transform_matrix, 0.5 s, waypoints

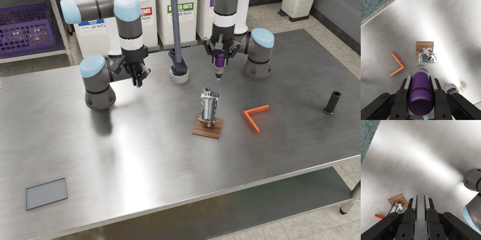R 390 -262 341, -1 0 -100, -82 -57 1, 12. L 399 49 376, 0 0 -100, -50 -87 -1, 32. Camera 1279 -348 1043, -67 19 -72, 27 96 -1
right matrix: 0.574 -0.818 -0.006 0.390 -0.819 -0.574 0.000 -0.262 -0.003 0.005 -1.000 0.341; gripper: 0.012
left matrix: 0.866 -0.499 0.003 0.399 -0.499 -0.866 0.004 0.049 0.001 -0.005 -1.000 0.376; gripper: 0.032

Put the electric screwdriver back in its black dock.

left matrix: 0.875 -0.485 0.006 0.400 -0.485 -0.875 0.003 0.067 0.004 -0.006 -1.000 0.420; gripper: 0.022
